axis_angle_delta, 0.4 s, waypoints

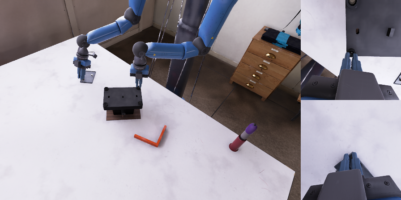R 526 -343 43, 33 6 -94, 18 -98 0, 9. L 379 12 127, 0 1 -100, 62 -79 0, 8. Base. Camera 935 494 835, -54 -38 -75, -65 75 9

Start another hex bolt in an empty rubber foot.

right position: 0.0 0.0 0.0; gripper: 1.0
left position: 0.3 -0.2 -0.3; rotation: -0.01 -0.01 1.00 27.0; gripper: 0.0
base: 0.0 0.0 0.0
